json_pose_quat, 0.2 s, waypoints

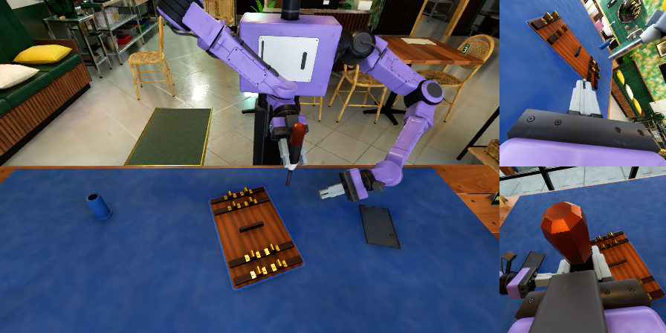R 515 30 231, 82 22 -53, 26 -97 0, 35. L 485 146 77, 25 -92 -29, -67 -38 64, 3. Base. Camera 989 -58 634, -74 -5 -68, -9 100 2
{"right": {"position": [0.515, 0.030, 0.231], "rotation": [0.062, -0.867, -0.116, -0.480], "gripper": 0.035}, "left": {"position": [0.485, 0.146, 0.077], "rotation": [0.506, 0.770, -0.229, 0.313], "gripper": 0.003}, "base": [0.000, 0.000, 0.000]}

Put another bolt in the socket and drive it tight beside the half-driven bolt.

{"right": {"position": [0.515, 0.029, 0.231], "gripper": 0.026}, "left": {"position": [0.484, 0.127, 0.080], "rotation": [0.490, 0.687, -0.329, 0.424], "gripper": 0.005}}
